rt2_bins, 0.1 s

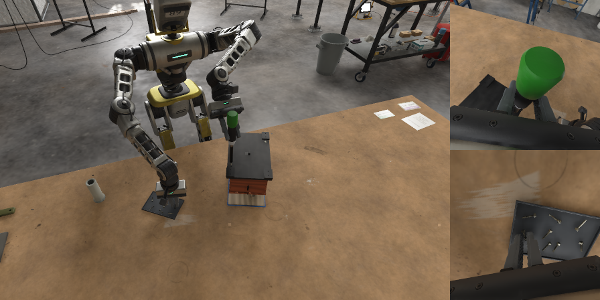R 584 -257 18, 1 0 -100, -38 -92 0, 9. L 651 -30 349, 78 -14 -61, -17 -98 0, 29. Base. Camera 1238 -380 960, -62 34 -71, 48 88 0

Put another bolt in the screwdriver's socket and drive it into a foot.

0 128 128 128 128 128 128 233 128 128 128 128 128 128 255 128 128 128
